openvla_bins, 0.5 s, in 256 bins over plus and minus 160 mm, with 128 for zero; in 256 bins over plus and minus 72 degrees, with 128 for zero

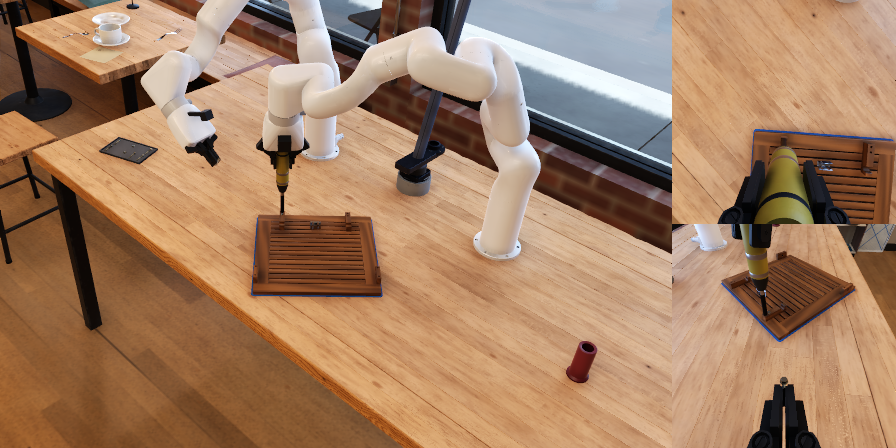R -340 -185 1880, 60 80 0, -61 45 -65, 2. L -137 -167 1769, -8 61 79, 99 -3 13, 33. Camera 1137, 6 -80 -60

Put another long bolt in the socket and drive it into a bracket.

128 128 128 128 128 128 0 128 117 120 128 128 128 0
